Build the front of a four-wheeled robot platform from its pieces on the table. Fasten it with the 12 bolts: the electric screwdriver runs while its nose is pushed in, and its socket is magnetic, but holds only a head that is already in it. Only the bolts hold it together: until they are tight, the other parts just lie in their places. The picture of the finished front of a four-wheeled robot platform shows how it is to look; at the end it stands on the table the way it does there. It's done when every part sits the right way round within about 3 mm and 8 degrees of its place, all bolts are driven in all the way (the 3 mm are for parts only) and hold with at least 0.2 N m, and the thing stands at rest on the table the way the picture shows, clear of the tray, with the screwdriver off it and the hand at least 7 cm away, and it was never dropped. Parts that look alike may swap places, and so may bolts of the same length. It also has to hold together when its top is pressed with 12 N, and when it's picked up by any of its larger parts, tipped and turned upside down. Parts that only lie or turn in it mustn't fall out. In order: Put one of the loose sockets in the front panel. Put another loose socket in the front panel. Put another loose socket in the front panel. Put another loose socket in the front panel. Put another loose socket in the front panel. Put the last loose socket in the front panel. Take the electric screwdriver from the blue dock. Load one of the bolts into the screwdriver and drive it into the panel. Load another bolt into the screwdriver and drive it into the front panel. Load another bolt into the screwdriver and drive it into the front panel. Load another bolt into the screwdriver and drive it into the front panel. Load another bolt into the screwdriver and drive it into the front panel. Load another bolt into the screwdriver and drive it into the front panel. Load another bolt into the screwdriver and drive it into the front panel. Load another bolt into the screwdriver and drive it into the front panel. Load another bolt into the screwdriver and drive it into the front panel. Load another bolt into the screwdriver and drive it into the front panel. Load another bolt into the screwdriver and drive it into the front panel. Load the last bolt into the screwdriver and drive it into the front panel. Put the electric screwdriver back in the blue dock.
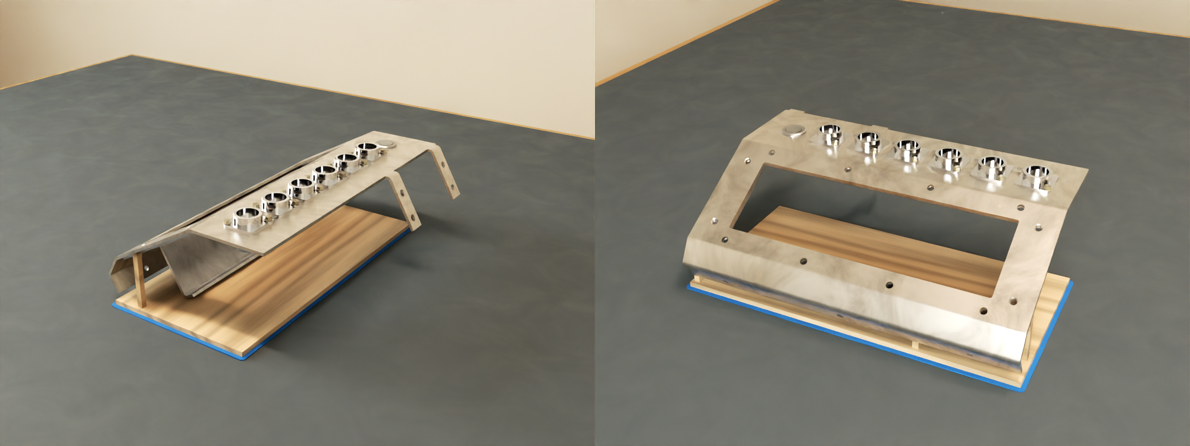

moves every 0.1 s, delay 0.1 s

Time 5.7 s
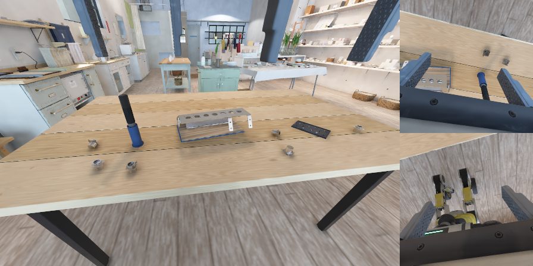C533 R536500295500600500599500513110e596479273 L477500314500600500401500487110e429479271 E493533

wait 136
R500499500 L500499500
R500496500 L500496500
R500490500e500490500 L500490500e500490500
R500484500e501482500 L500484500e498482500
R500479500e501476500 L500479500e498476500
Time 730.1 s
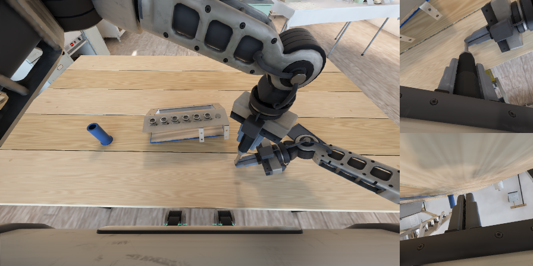C555 R533611297411544492509500400002e621560246 L533575297500600500576500435028e464499303 E500555

R500500500500500500512
hold
hold
R504500500 L501496500
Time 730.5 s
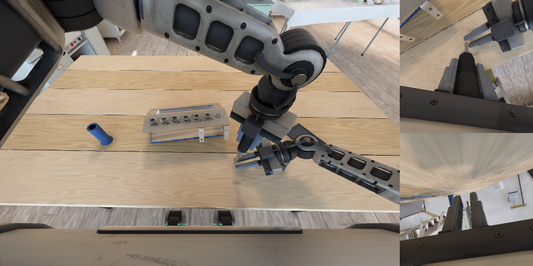C555 R533611297411544492509500400014e621560246 L533575297499600500576500435028e464499303 E500555

R513500500 L501492500500499499500
R523500501500500500494 L500487500500498499500
R531499503499500499500 L500483500500496500500
R537499505496502496500 L500477500500494500500
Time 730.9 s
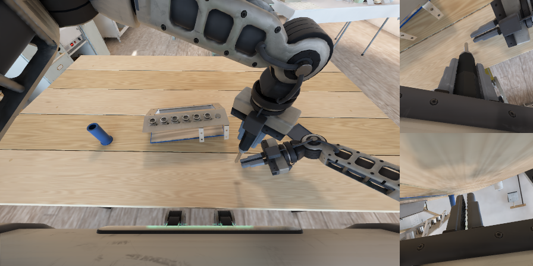C555 R540611297411544492509500400005e623558245 L533571297500600500577500437028e463498303 E500555

R541499506492505491500 L500471500500492500500
R543498508488507485500 L498467502500490500500
R546497510484510481500 L495465506500487500500
R548498510483513480500 L491469513500484500500
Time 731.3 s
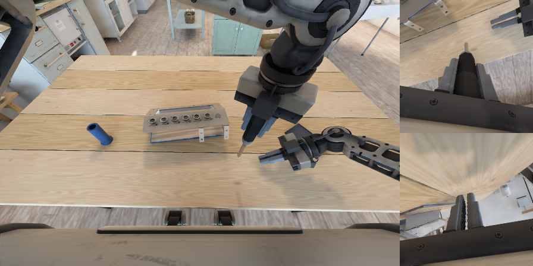C555 R561610301420560492497482402005e628546245 L532557298500600500587500450028e460491300 E500555

R548499509484514479500 L487478520500483500500
R546499508485515479500 L483487527500483500500
R543498508486517478500 L478495533500483501500
R542497508488518478500 L475499536500483500500
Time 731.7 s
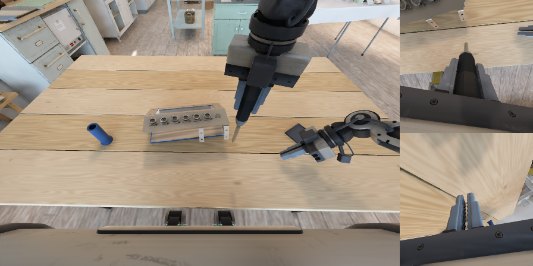C555 R578609304437578492471467410005e630539245 L526551307500600500596500470028e455488300 E500555

R542496507489519479500 L474500537500483500500
R544497507490520479500 L474500538500483500500
R545498508492520479500 L475500537500484500500
R546497508494520479500 L476500535501486500500
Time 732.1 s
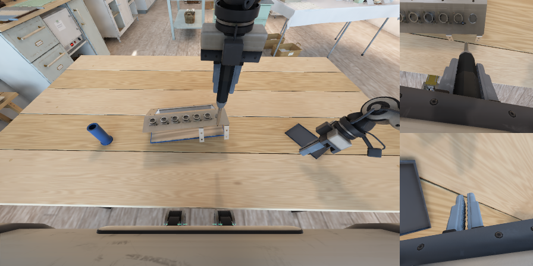C555 R599608308466594493433471431005e631534244 L514551325501600499600499498028e446490301 E500555

R547495509495521479500 L479500532501489501500
R546494510497520480500 L484500526500492501500
R544496509499518482500 L488501519500494500500
R539500507500514486500 L492503513
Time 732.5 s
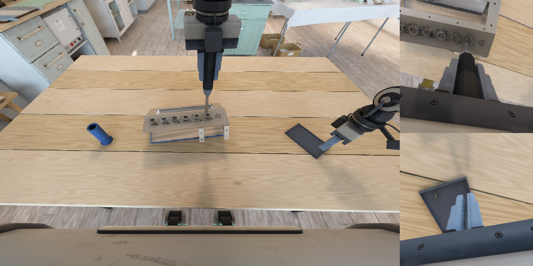C555 R617606312489599494413488453005e631533245 L507551336500600499599500511028e443492302 E500555

R530506506500510490500 L496506506e500500500
R519513504500506494500 L499507502
R508517501 L500504500
R502514499 L500502500
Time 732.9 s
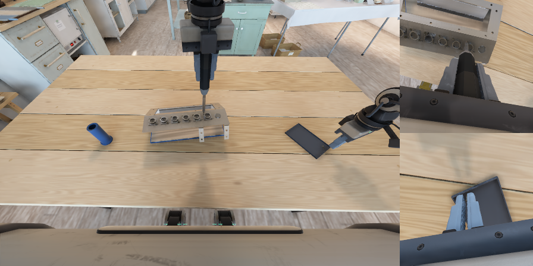C555 R628609314501600495406500465005e630535247 L505554338500600500599500512028e443493302 E500555

R499507499 L500501500500499500500
hold
R500500500 L500500499
hold
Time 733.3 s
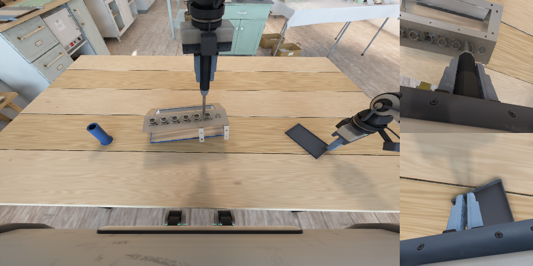C555 R628612314502600495406500465005e630537247 L505555338500600500599500513028e443493303 E500555

hold
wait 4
L500501501
hold
L500502500
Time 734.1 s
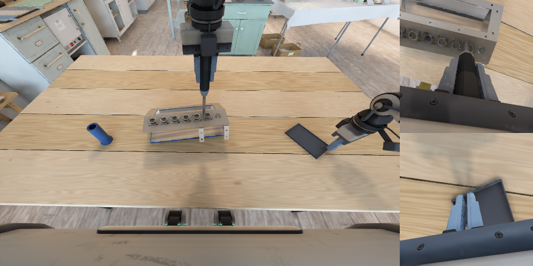C555 R628612314502600495406500465005e630537247 L505555339500600500599500513028e443493303 E500555

L500502499
L499502499
hold
L500500500
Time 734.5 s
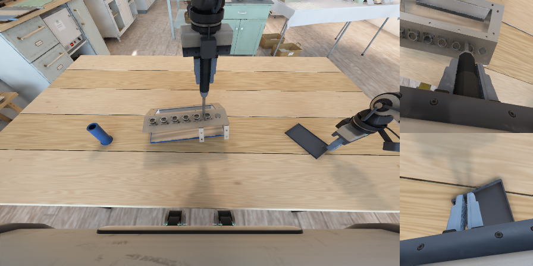C555 R628612314502600495406500465005e630537247 L505556338500600500599500513028e442494303 E500555

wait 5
L500500500
L500501500
L500502500
hold
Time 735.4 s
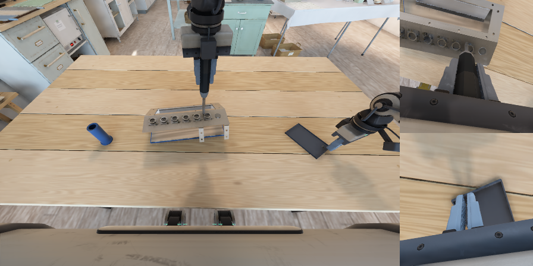C555 R628612314502600495406500465005e630537247 L505557338500600500599500513028e443494303 E500555

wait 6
L501498500
hold
hold
L500500500
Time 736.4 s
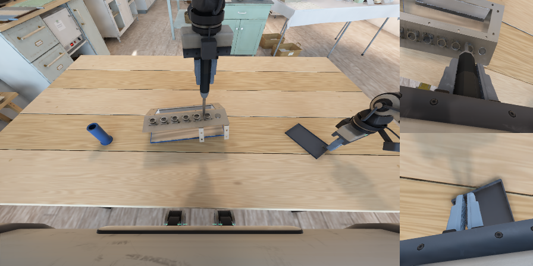C555 R628612314502600495406500465005e630537247 L505557338500600500599500513028e443494303 E500555

L500501500
hold
hold
L500500500
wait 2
